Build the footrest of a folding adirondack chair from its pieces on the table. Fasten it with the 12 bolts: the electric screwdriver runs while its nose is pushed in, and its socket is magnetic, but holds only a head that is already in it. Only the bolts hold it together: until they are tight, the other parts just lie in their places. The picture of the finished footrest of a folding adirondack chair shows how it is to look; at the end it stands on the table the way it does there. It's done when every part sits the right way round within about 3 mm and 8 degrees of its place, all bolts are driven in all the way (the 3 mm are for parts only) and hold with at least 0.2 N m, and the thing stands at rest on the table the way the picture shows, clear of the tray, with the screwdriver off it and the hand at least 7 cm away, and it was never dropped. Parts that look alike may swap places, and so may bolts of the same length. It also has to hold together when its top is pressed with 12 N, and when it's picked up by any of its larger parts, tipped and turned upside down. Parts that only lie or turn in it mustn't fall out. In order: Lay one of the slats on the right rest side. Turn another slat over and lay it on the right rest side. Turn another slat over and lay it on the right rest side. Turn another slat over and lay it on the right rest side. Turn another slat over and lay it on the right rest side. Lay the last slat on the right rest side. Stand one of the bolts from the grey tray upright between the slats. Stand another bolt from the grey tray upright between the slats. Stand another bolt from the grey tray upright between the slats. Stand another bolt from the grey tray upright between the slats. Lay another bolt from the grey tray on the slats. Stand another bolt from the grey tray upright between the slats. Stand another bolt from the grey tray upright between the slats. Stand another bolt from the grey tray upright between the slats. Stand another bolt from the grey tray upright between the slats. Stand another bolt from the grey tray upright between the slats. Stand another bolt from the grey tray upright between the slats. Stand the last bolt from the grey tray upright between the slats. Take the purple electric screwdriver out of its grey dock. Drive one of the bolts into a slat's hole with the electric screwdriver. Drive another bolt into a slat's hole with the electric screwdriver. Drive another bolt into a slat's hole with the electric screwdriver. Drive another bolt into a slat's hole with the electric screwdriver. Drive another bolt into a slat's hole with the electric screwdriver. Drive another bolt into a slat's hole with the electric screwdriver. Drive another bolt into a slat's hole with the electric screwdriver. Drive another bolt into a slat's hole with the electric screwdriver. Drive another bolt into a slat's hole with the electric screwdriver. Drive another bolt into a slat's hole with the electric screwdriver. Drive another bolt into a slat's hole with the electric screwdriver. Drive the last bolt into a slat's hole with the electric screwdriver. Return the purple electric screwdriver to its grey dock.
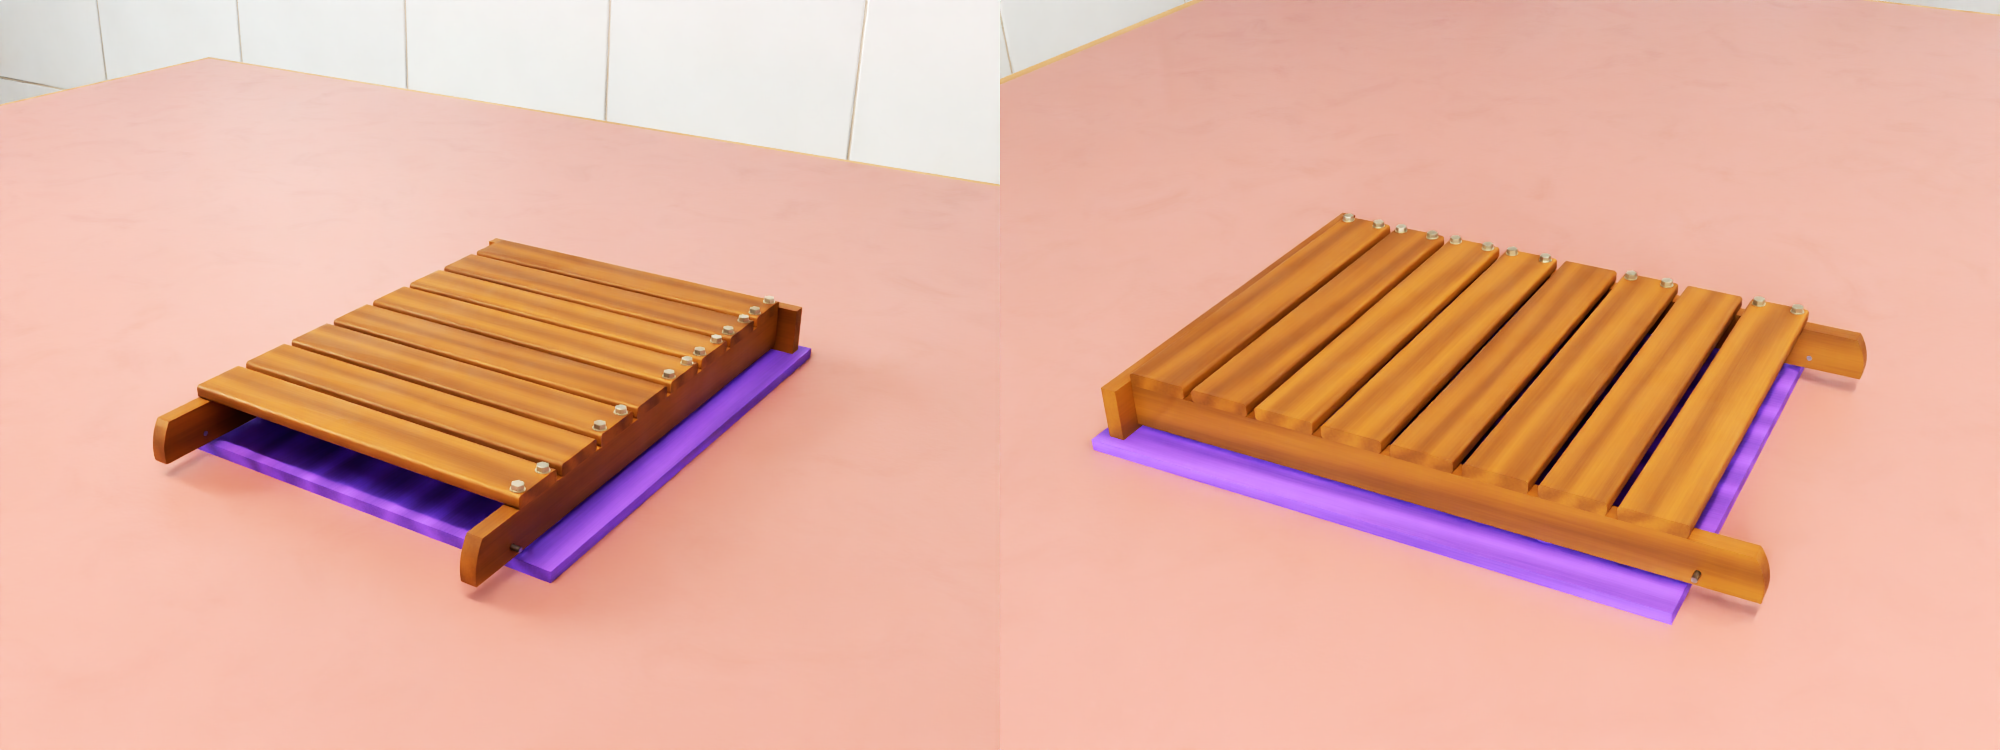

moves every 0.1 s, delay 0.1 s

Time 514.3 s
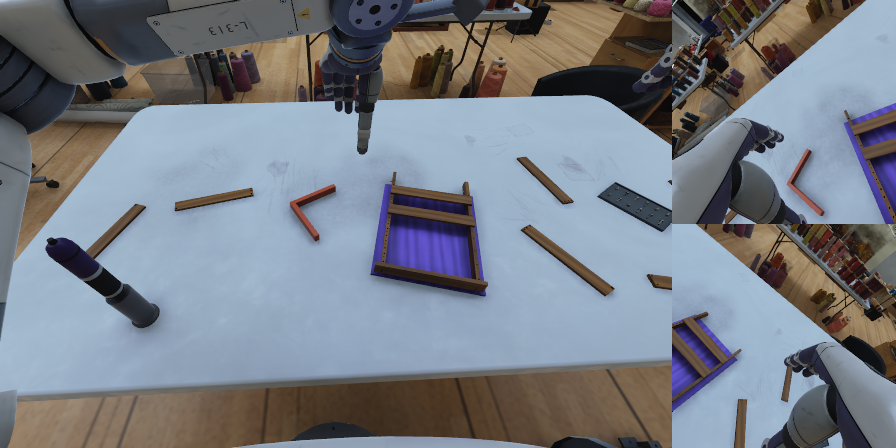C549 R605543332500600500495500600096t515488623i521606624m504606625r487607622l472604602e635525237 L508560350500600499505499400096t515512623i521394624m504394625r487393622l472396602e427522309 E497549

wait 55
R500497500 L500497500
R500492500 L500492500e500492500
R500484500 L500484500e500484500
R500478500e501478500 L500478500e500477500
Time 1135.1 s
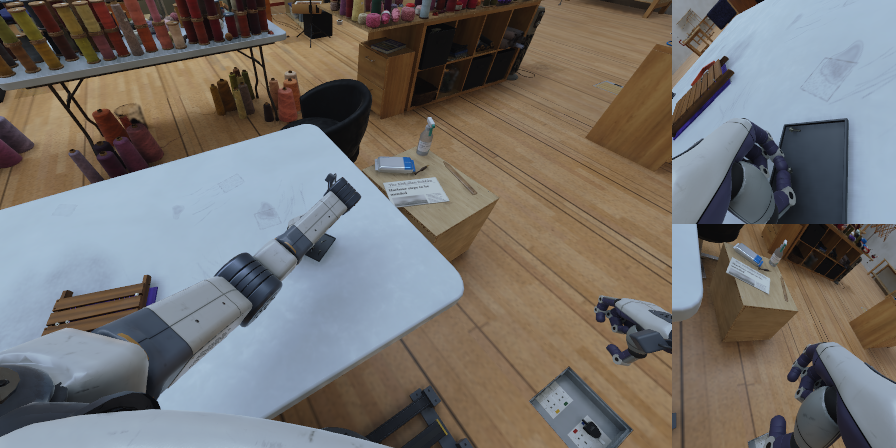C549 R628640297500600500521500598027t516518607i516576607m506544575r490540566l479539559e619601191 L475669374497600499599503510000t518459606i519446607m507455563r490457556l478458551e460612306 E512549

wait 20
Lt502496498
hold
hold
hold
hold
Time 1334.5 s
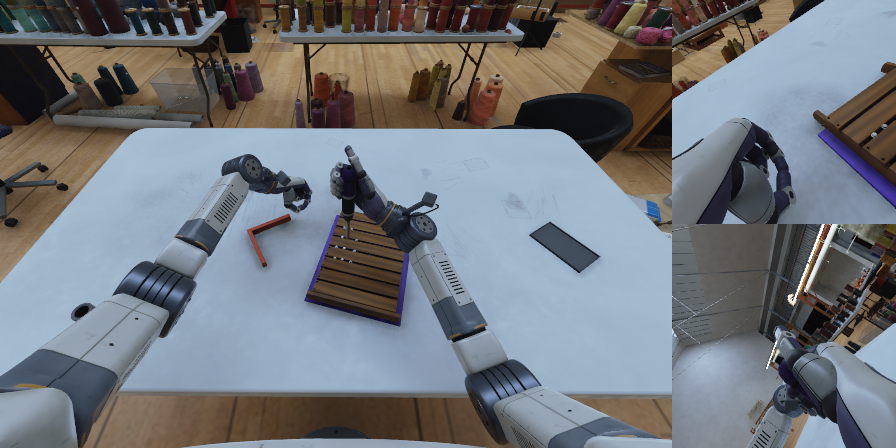C549 R493598359406471480487478597000t564597578i522547586m505544581r489542576l471546571e566631268 L476650390530594483450500413000t518459606i520448607m507455562r490457556l478458551e427607299 E500549

R502504499
R500503499499500500500
R500502500
R499502500
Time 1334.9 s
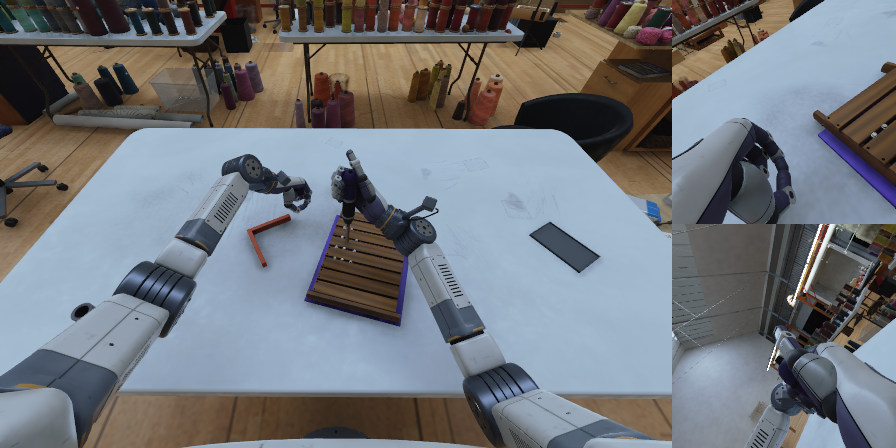C549 R494600359407470481487479597000t564597578i522547586m505544581r489542576l471546571e565632267 L476650390530594483450500413000t518459606i520448607m507455562r490457556l478458551e427607299 E500549

R500501500
R500502500
R500502499
R500502499
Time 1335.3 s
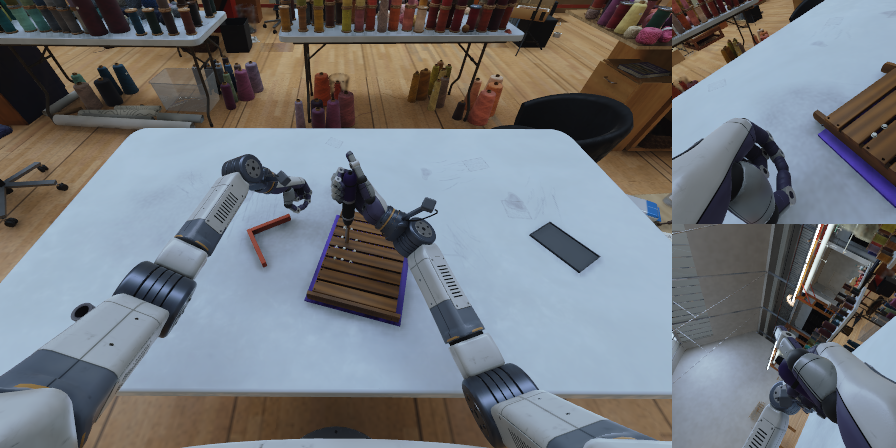C549 R494601359407470481487479597000t564597578i522547586m505544581r489542576l471546571e565632267 L476650390530594483450500413000t518459606i520448607m507455562r490457556l478458551e427607299 E500549

R500502499
R500502500
R499502500
R500502500
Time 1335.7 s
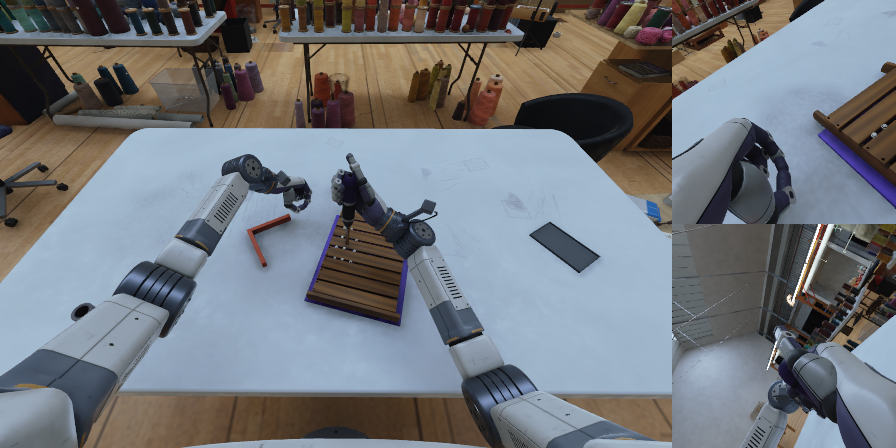C549 R494602359407470481487479597000t564597578i522547586m505544581r489542576l471546571e564632267 L476650390530594483450500413000t518459606i520448607m507455562r490457556l478458551e427607299 E500549

R500502500
R500499500
hold
hold
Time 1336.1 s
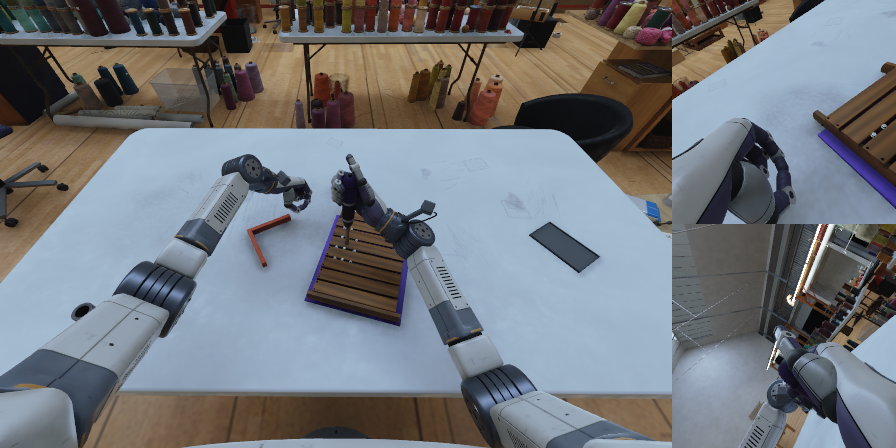C549 R494603359406470481487479597000t564597578i522547586m505544581r489542576l471546571e564632267 L476650390530594483450500413000t518459606i520448607m507455562r490457556l478458551e427607299 E500549

hold
hold
hold
hold
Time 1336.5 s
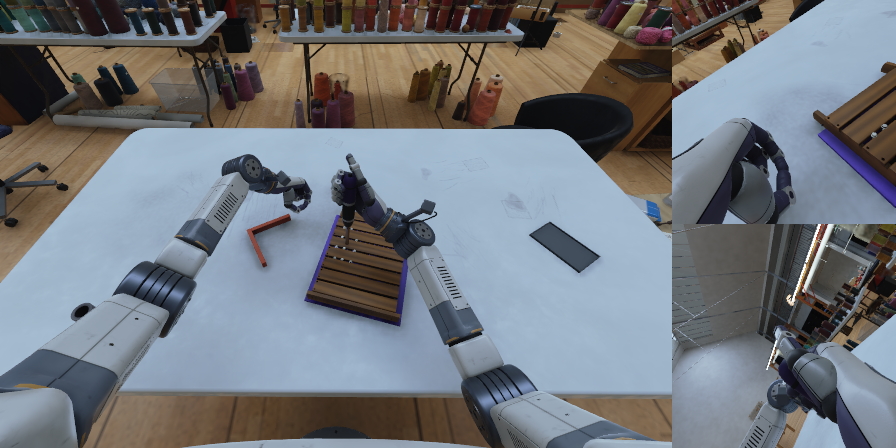C549 R494602359407470481487479597000t564597578i522547586m505544581r489542576l471546571e564632267 L476650390530594483450500413000t518459606i520448607m507455562r490457556l478458551e427607299 E500549

hold
hold
hold
hold
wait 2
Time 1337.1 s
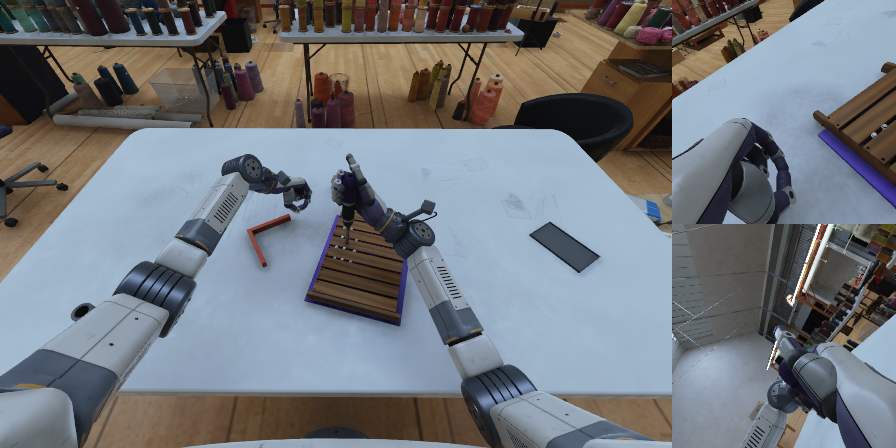C549 R494602359407470481487479597000t564597578i522547586m505544581r489542576l471546571e564632267 L476650390530594483450500413000t518459606i520448607m507455562r490457556l478458551e427607299 E500549

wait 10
R500496499
R500489497501500499500
R501486499502500499500
R503487504
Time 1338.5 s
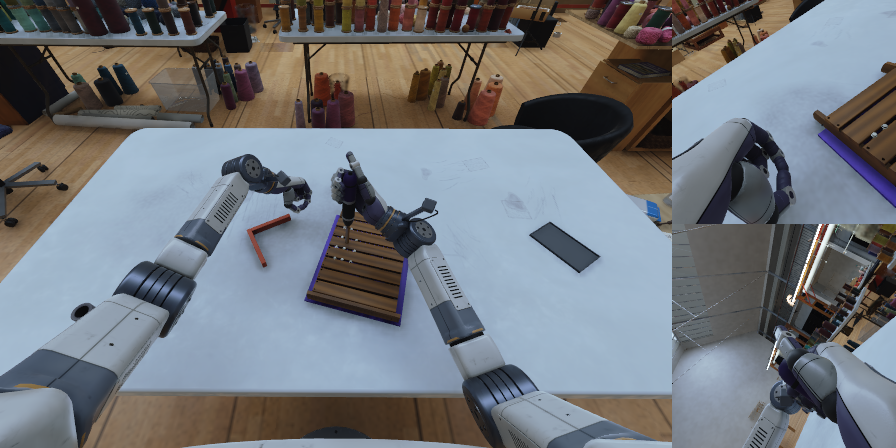C549 R494600358406470481487479597000t564597578i522547586m505544581r489542576l471546571e565632267 L476650390530594483450500413000t518459606i520448607m507455562r490457556l478458551e427607299 E500549

R504492508
R505496509
R504499507
R503499504
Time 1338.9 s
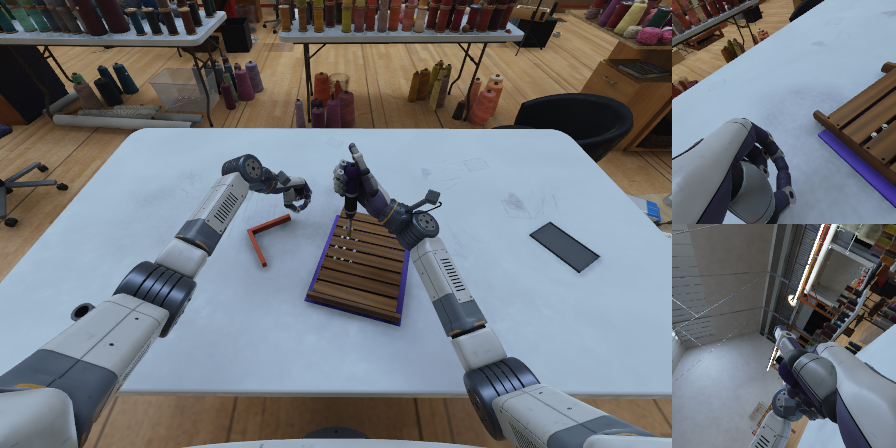C550 R496597361406470481487478597000t564597578i522547586m505544581r489542576l471546571e566631269 L476650390530594483450500413000t518459606i520448607m507455562r490457556l478458551e427607299 E500549

R501500502
hold
hold
hold
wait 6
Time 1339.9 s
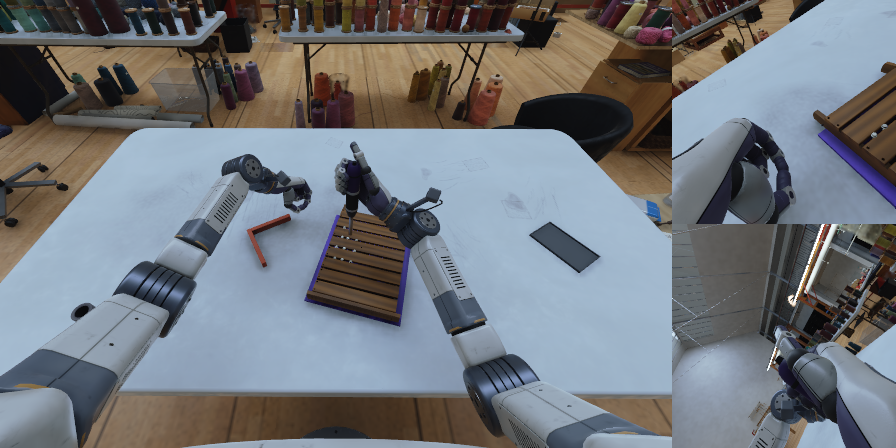C549 R496597362406470481487478597000t564597578i522547586m505544581r489542576l471546571e566630270 L476650390530594483450500413000t518459606i520448607m507455562r490457556l478458551e427607299 E500549

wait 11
R499502500
R497507501
R496509501
R496508501
R497506501
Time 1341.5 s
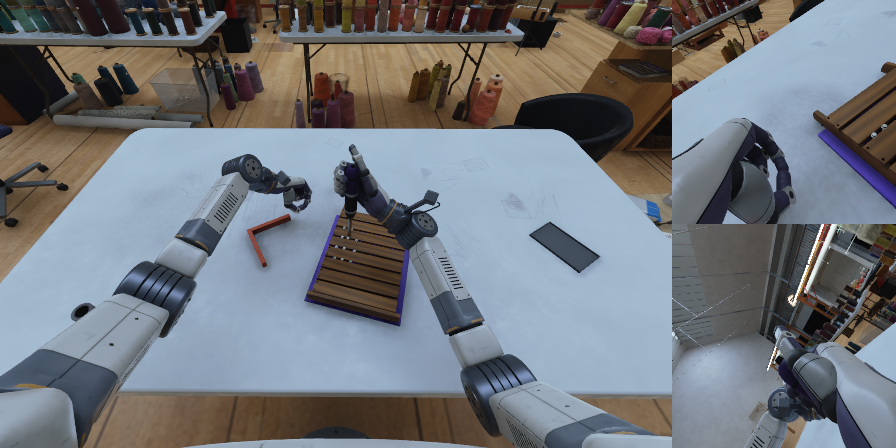C549 R495600363406470481487478597000t564597578i522547586m505544581r489542576l471546571e564630270 L476650390530594483450500413000t518459606i520448607m507455562r490457556l478458551e427607299 E500549

R499506501
R500505500
R500504500
R500504500
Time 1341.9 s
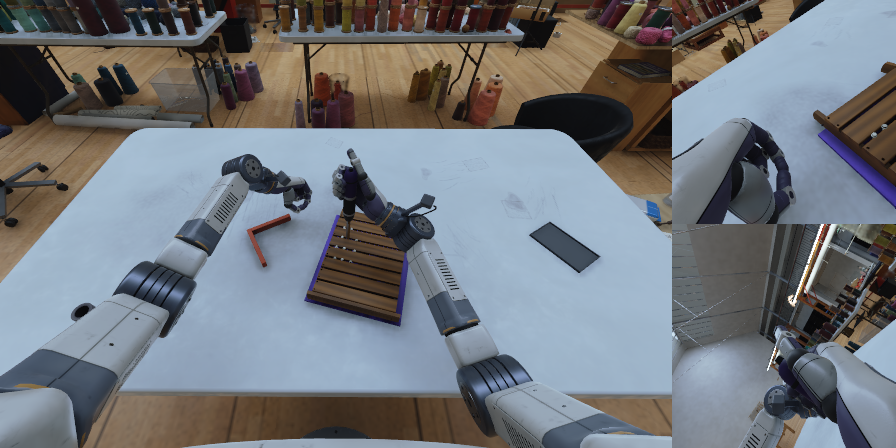C549 R495602363407470481487478597000t564597578i522547586m505544581r489542576l471546571e563631270 L476650390530594483450500413000t518459606i520448607m507455562r490457556l478458551e427607299 E500549

R500504500i500498495
hold
hold
R500502501
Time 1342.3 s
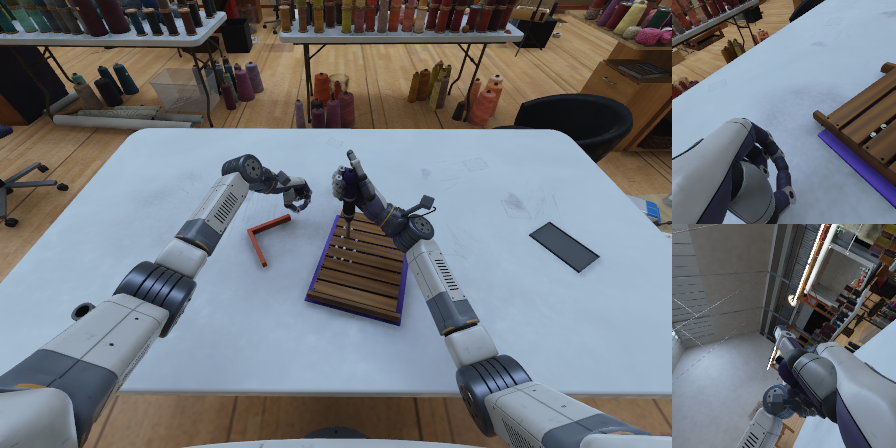C549 R494603363406471480487478597000t564597578i522547586m505544581r489542576l471546571e563631271 L476650390530594483450500413000t518459606i520448607m507455562r490457556l478458551e427607299 E500549

R500499501
R501494501
R501490500
R498486501
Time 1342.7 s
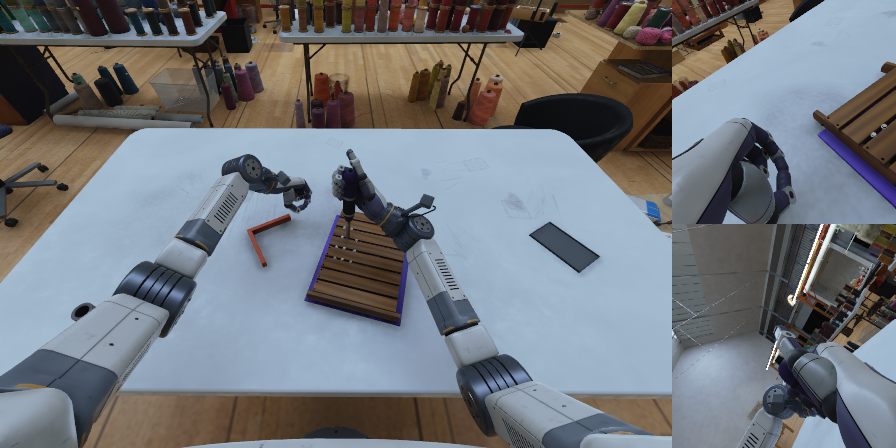C549 R494602363406471481487478597000t564597578i522547586m505544581r489541576l471546571e563631270 L476650390530594483450500413000t518459606i520448607m507455562r490457556l478458551e427607299 E500549

R495486503
R492489505
R491495506
R492500505
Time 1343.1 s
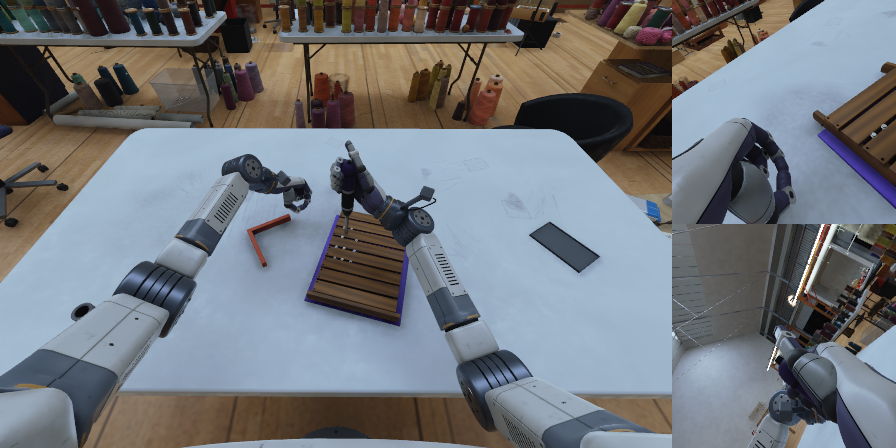C549 R493597364406470480487478597000t564597578i522547586m505544581r489541576l471546571e562629273 L476650390530594483450500413000t518459606i520448607m507455562r490457556l478458551e427607299 E500549

R495501503
R498499501
hold
hold
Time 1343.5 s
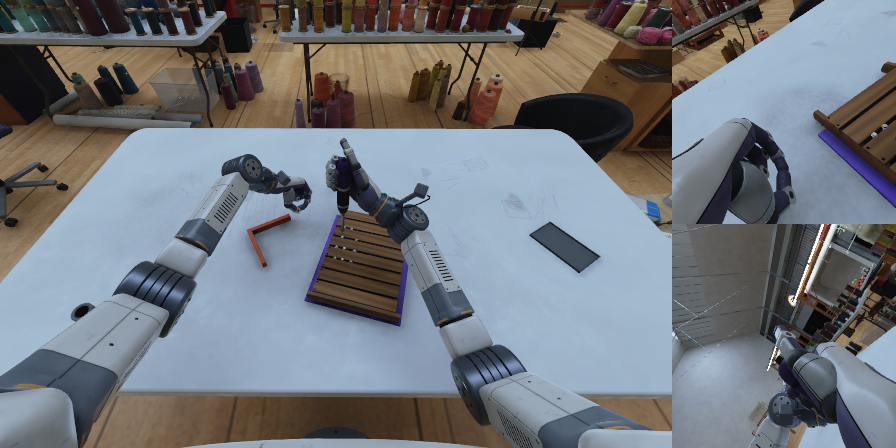C549 R491598366407470480487478597000t564597578i522547586m505543581r489541576l471546571e561629274 L476650390530594483450500413000t518459606i520448607m507455562r490457556l478458551e427607299 E500549

hold
hold
hold
hold
hold
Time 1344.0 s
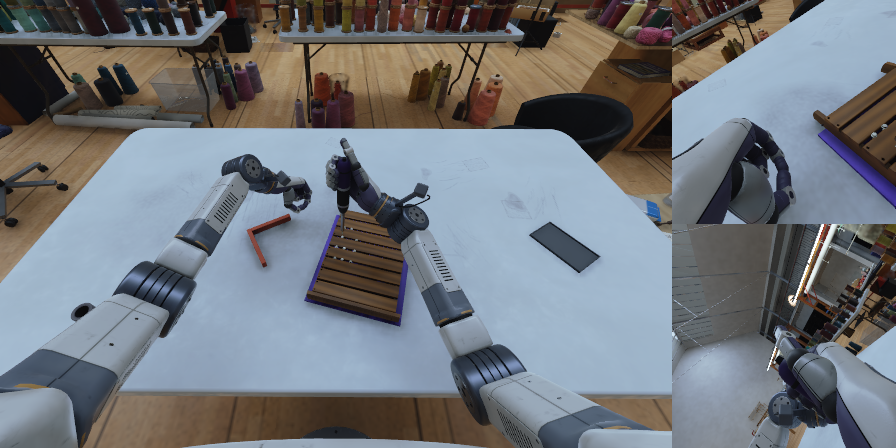C549 R491598366406470481487478597000t564597578i522546586m505543581r489541576l471546571e561629274 L476650390530594483450500413000t518459606i520448607m507455562r490457556l478458551e427607299 E500549

hold
hold
hold
hold
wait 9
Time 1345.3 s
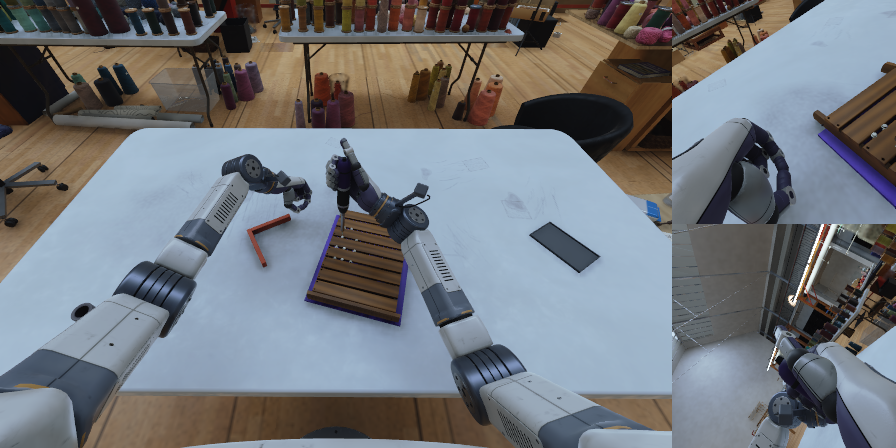C549 R491598366406470481487478597000t564597578i522546586m505543581r489541576l471546571e561629274 L476650390530594483450500413000t518459606i520448607m507455562r490457556l478458551e427607299 E500549

hold
hold
hold
hold
hold
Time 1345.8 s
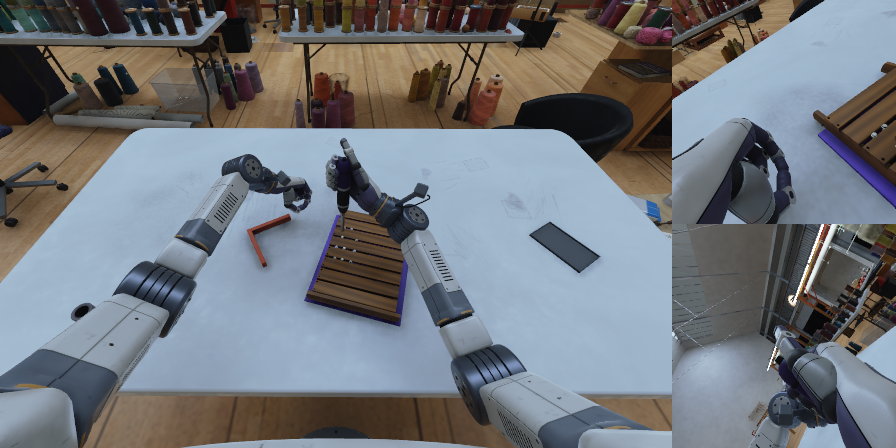C549 R491598366406470481487478597000t564597578i522546586m505543581r489541576l471546571e561629274 L476650390530594483450500413000t518459606i520448607m507455562r490457556l478458551e427607299 E500549

hold
hold
hold
hold
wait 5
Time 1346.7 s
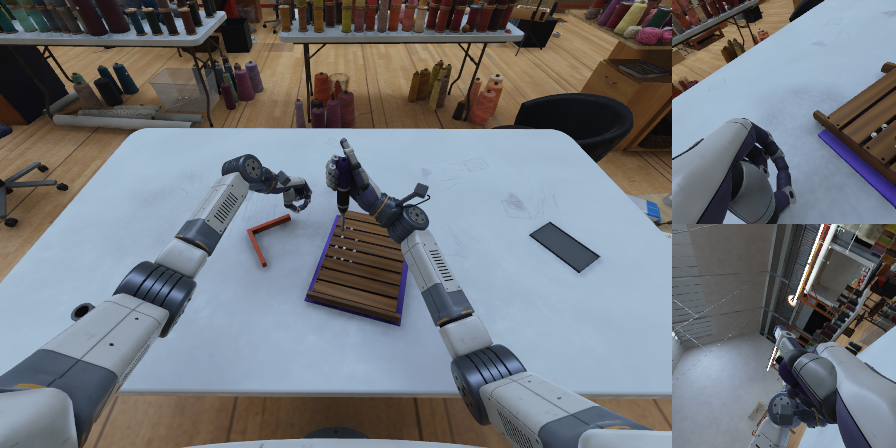C549 R491598366406470481487478597000t564597578i522546586m505543581r489541576l471546571e561629274 L476650390530594483450500413000t518459606i520448607m507455562r490457556l478458551e427607299 E500549

hold
hold
hold
hold
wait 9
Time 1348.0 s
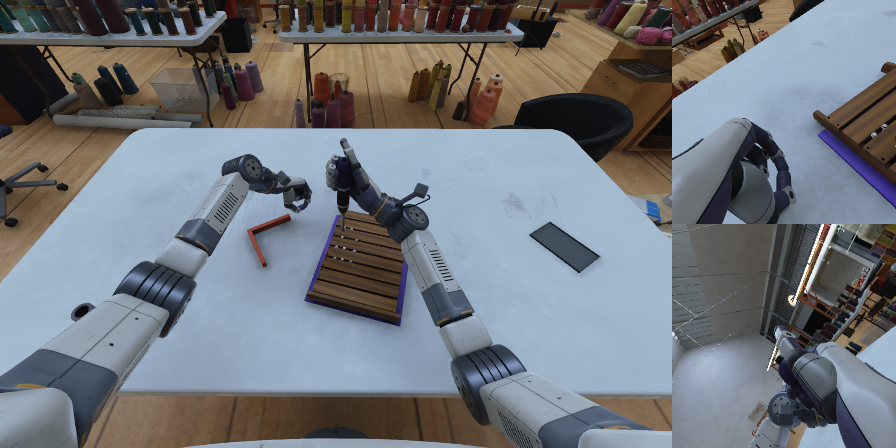C549 R491598366406470481487478597000t564597578i522546586m505543581r489541576l471546571e561629274 L476650390530594483450500413000t518459606i520448607m507455562r490457556l478458551e427607299 E500549

hold
hold
hold
hold
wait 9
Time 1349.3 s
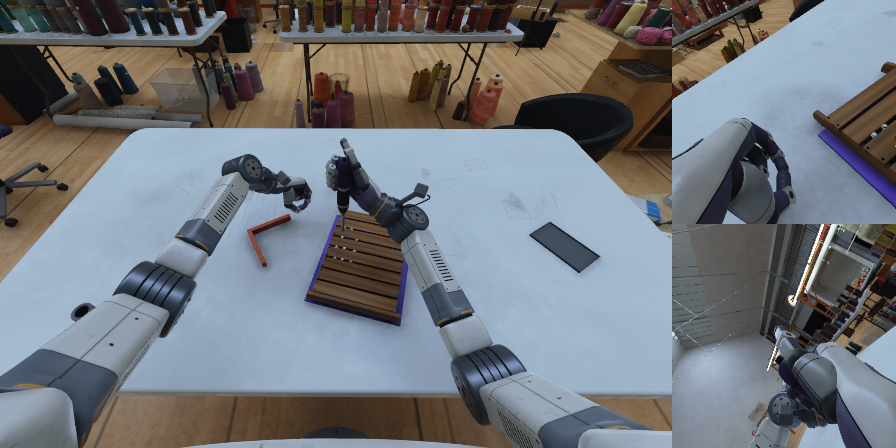C549 R491598366406470481487478597000t564597578i522546586m505543581r489541576l471546571e561629274 L476650390530594483450500413000t518459606i520448607m507455562r490457556l478458551e427607299 E500549

hold
hold
hold
hold
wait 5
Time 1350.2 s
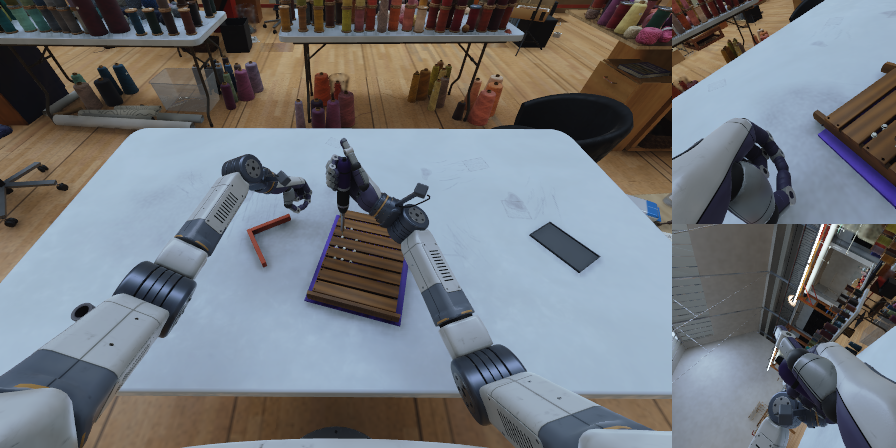C549 R491598366406470481487478597000t564597578i522546586m505543581r489541576l471546571e561629274 L476650390530594483450500413000t518459606i520448607m507455562r490457556l478458551e427607299 E500549

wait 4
R499499500
R494499501
R489499502
R488499503
R490499503
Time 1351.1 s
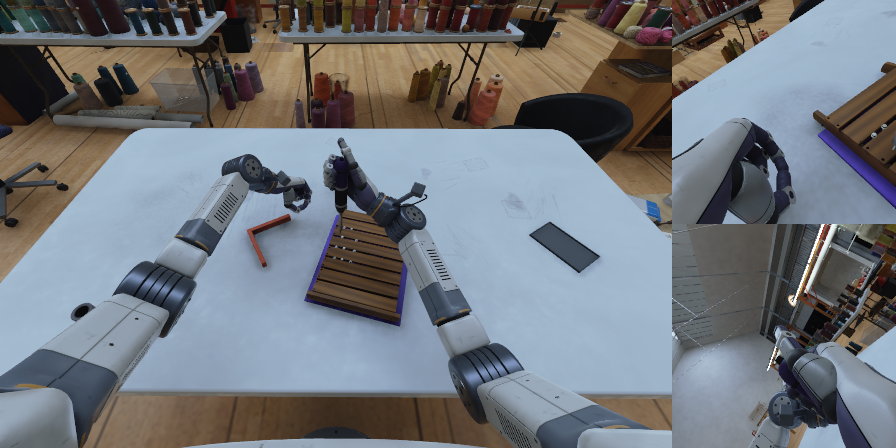C549 R488598366406470480487478597000t564597578i522546586m505543581r489541576l471546571e559629275 L476650390530594483450500413000t518459606i520448607m507455562r490457556l478458551e427607299 E500549

R493499502
R495499501
hold
hold
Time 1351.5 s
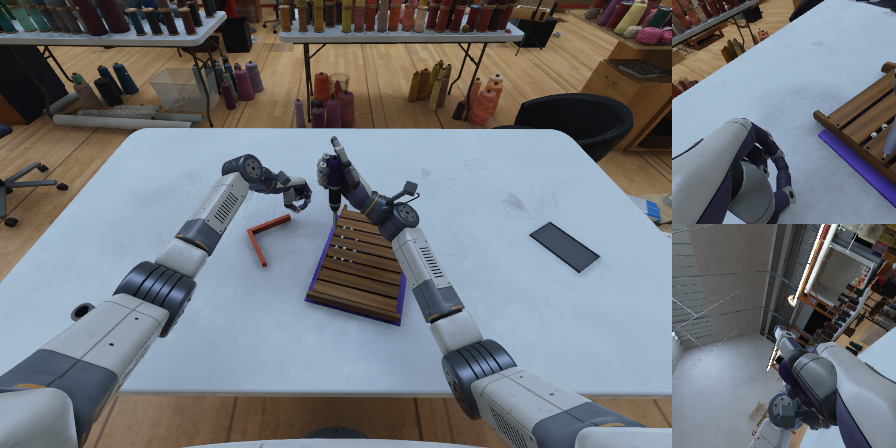C549 R486597367406470481487478597000t564597578i522546586m505543581r489541576l471546571e557628276 L476650390530594483450500413000t518459606i520448607m507455562r490457556l478458551e427607299 E500549

hold
hold
hold
hold
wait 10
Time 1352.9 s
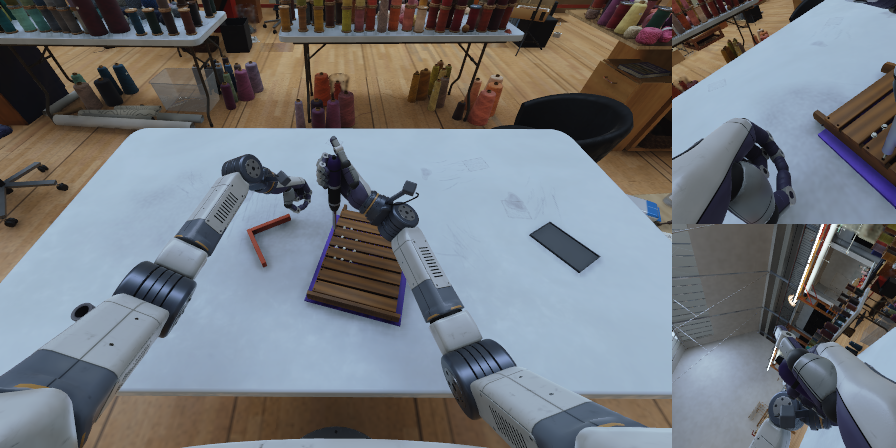C549 R486597367406470481487478597000t564597578i522546586m505543581r489541576l471546571e557628276 L476650390530594483450500413000t518459606i520448607m507455562r490457556l478458551e427607299 E500549

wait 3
R500501500
R500503500
R501504500
R501503500
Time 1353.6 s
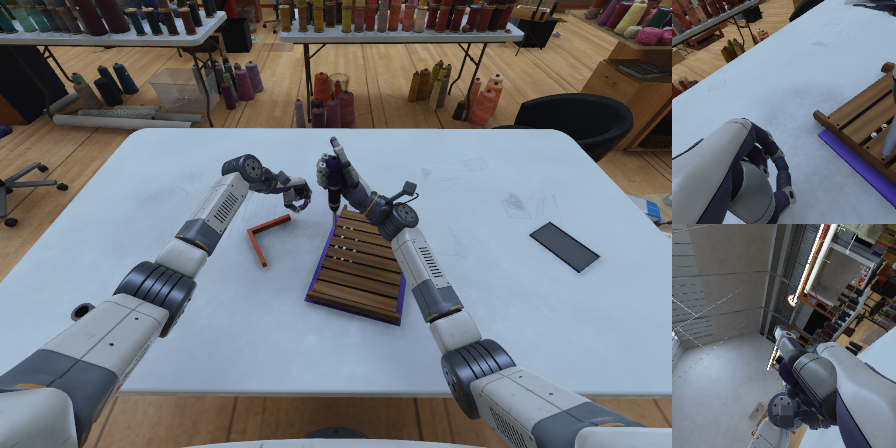C549 R486598367406470481487478597000t564597578i522546586m505543581r489541576l471546571e557628276 L476650390530594483450500413000t518459606i520448607m507455562r490457556l478458551e427607299 E500549

R500502500
R499502500
R499502500
R500499500r500500495
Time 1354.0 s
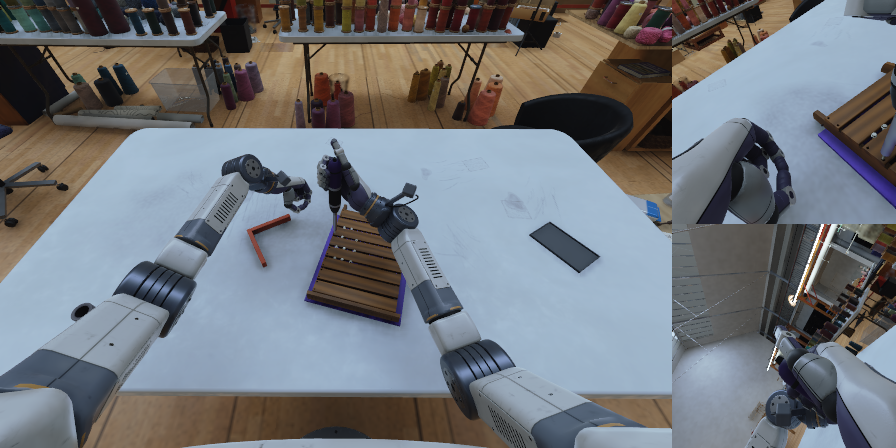C549 R486599367406470481487478597000t564597578i522546586m505543581r489541576l471546571e557628276 L476650390530594483450500413000t518459606i520448607m507455562r490457556l478458551e427607299 E500549

hold
hold
Rm500500494
hold
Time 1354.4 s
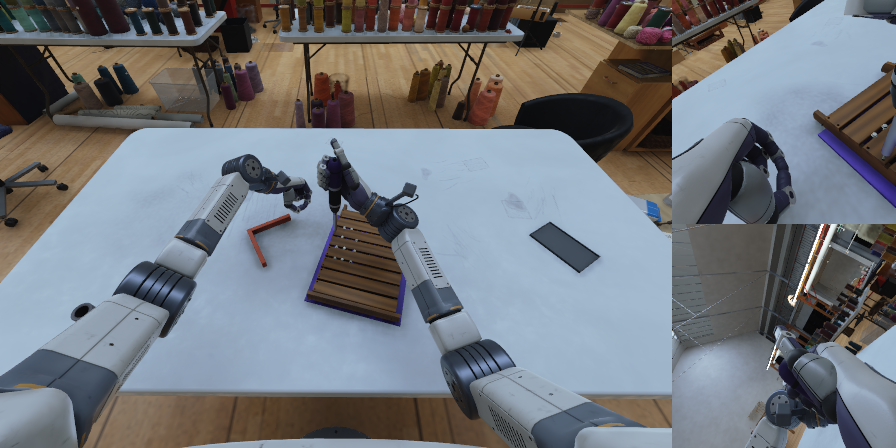C549 R486599367406471481487478597000t564597578i522546586m505543581r489541576l471546571e557628276 L476650390530594483450500413000t518459606i520448607m507455562r490457556l478458551e427607299 E500549

hold
hold
Rl500499498
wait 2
R500500499i500498495m500500494
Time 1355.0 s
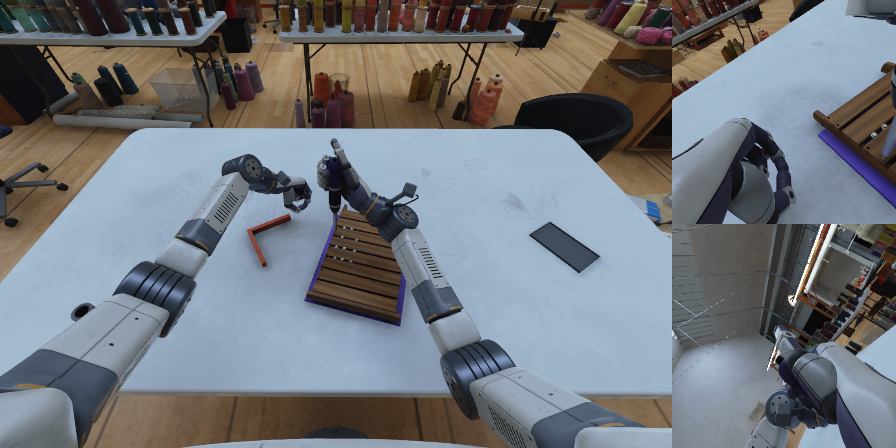C549 R486599367406470481487478597000t564597578i522546586m505543581r489541576l471545571e557628275 L476650390530594483450500413000t518459606i520448607m507455562r490457556l478458551e427607299 E500549

R500501499r500500495
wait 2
R499501501m500500494
hold
R499500500
